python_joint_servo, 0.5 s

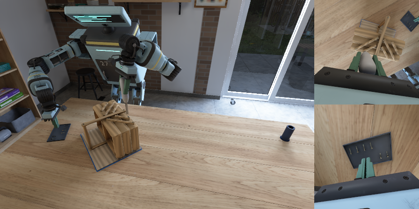R joints 100 32 -92 80 -102 79 120, 567 -197 808, 1 -2 -100, 94 34 1, 2. L joints 102 40 -44 92 78 -113 3, 564 264 1099, 19 -16 -97, -65 -76 0, 33. Torso joints 425. Base. Camera 1211 565 1468, -82 -18 -54, -21 98 0
right.servo_j([1.747, 0.556, -1.600, 1.398, -1.779, 1.381, 2.092])
right.gripper.move(0.002)
left.servo_j([1.777, 0.693, -0.766, 1.598, 1.359, -1.969, 0.050])
left.gripper.move(0.033)
torso.move(0.425)
base.move(0.000, 0.000, 0.000)

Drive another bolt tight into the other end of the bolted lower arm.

right.servo_j([1.855, 0.530, -1.657, 1.560, -1.868, 1.482, 2.001])
right.gripper.move(0.004)
left.servo_j([2.001, 0.641, -1.059, 1.623, 1.524, -1.833, 0.252])
left.gripper.move(0.000)
torso.move(0.423)
